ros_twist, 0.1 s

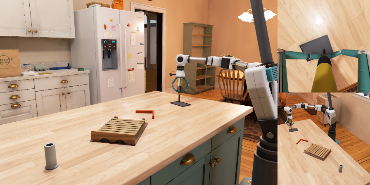R 737 -202 71, 0 3 -100, 46 -89 -2, 20, tips 0 -15 166, 15 9 166, -14 9 166. Base. Camera -245 1261 446, 69 -70 -20, -71 -70 -1

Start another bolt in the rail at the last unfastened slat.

twist: {linear: {x: -0.005, y: 0.000, z: -0.012}, angular: {x: 0.00, y: 0.00, z: 0.00}}
gripper: {position: 0.005}
thumb: {thumb_x: 0.000, thumb_y: 0.000, thumb_z: 0.000}
index: {index_x: 0.000, index_y: 0.000, index_z: 0.000}
middle: {middle_x: 0.000, middle_y: 0.000, middle_z: 0.000}
cmd_vel: {linear: {x: 0.000, y: 0.000}, angular: {z: 0.00}}
